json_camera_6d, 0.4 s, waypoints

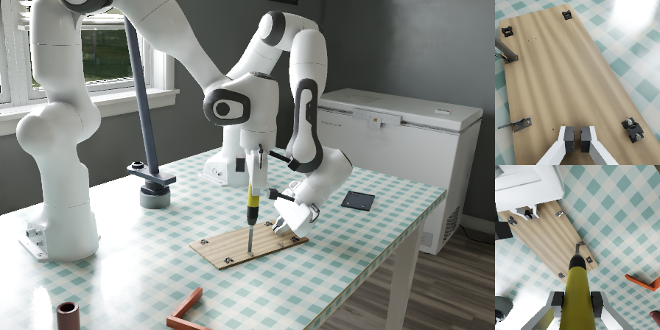R 19 56 1231, -6 95 31, 6 31 -95, 29. L 88 186 1404, -69 72 6, -24 -31 92, 7. Camera 635, 5 -95 -31
{"right": {"position": [0.019, 0.056, 1.231], "rotation": [0.996, 0.035, 0.079, 0.064, 0.314, -0.947], "gripper": 0.029}, "left": {"position": [0.088, 0.186, 1.404], "rotation": [-0.684, -0.618, -0.387, -0.240, -0.310, 0.920], "gripper": 0.007}}

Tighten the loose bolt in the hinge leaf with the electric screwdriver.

{"right": {"position": [0.018, 0.063, 1.233], "rotation": [0.997, 0.022, 0.073, 0.063, 0.317, -0.946], "gripper": 0.000}, "left": {"position": [0.088, 0.191, 1.407], "rotation": [-0.686, -0.616, -0.388, -0.242, -0.309, 0.920], "gripper": 0.009}}
